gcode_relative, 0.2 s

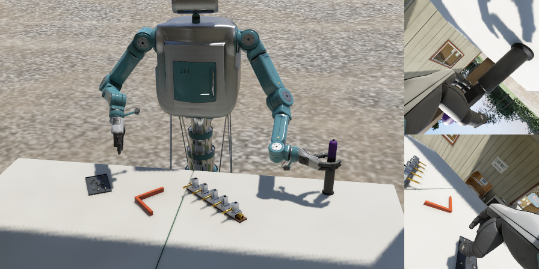R 446 -271 904, 20 4 -98, 96 17 21, 25, tips 15 19 124, 15 75 125, 6 44 74. L 440 609 911, -45 89 -1, -89 -45 0, 62, tips 15 -8 125, 21 -85 125, 4 -85 125. Base. Camera 2182 383 1841, -89 -15 -43, -16 99 -2

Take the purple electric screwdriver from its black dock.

T1 G91 G1 X0.0 Y0.0 Z0.0 A0.0 B0.0 C0.0 S25.0
T2 G91 G1 X-10.1 Y20.1 Z-0.1 A0.0 B0.0 C0.0 S62.2
